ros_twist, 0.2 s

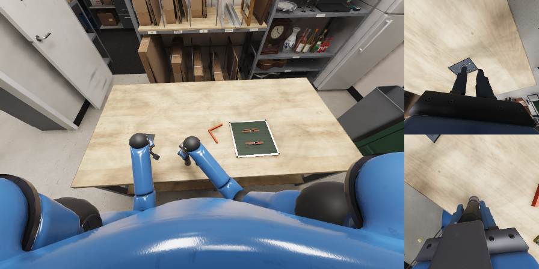R 422 81 164, 23 24 -94, 73 -69 0, 37. L 444 301 182, 26 22 -94, -64 77 1, 24. Base. Camera 99 -3 905, 52 -3 -86, -6 -100 0

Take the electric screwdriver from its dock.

right_twist: {linear: {x: -0.003, y: 0.000, z: 0.090}, angular: {x: 0.00, y: 0.00, z: 0.00}}
right_gripper: {position: 0.027}
left_twist: {linear: {x: 0.000, y: 0.000, z: 0.000}, angular: {x: 0.00, y: 0.00, z: 0.00}}
left_gripper: {position: 0.024}
cmd_vel: {linear: {x: 0.000, y: 0.000}, angular: {z: 0.00}}
